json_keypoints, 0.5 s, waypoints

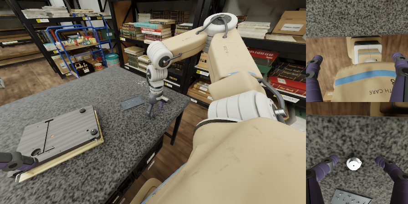R 320 -368 834, 0 1 -100, 0 100 1, 69, tips 0 -43 146, 0 42 147. L 268 91 1085, 0 0 -100, 0 -100 0, 126, tips 0 75 146, 0 -74 147. Base. Head -50 42. Camera 88 -66 1255, 48 -57 -67, -77 -64 0
{"right": {"points": [320.3, -369.2, 953.9, 319.8, -412.9, 833.7, 319.8, -324.0, 834.2], "thumb": [0.0, -43.2, 146.1], "index": [0.0, 42.4, 146.5]}, "left": {"points": [268.5, 91.0, 1204.7, 268.2, 17.9, 1084.8, 268.3, 164.0, 1084.7], "thumb": [0.0, 74.6, 146.0], "index": [0.0, -74.0, 146.6]}, "base": [0.0, 0.0, 0.000], "head": [-0.874, 0.732]}

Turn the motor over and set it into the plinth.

{"right": {"points": [318.6, -374.0, 949.3, 318.3, -418.8, 829.4, 318.3, -329.5, 829.2], "thumb": [0.0, -43.3, 146.1], "index": [0.0, 42.8, 146.5]}, "left": {"points": [268.6, 91.2, 1204.7, 268.3, 18.0, 1084.8, 268.3, 164.1, 1084.7]}}
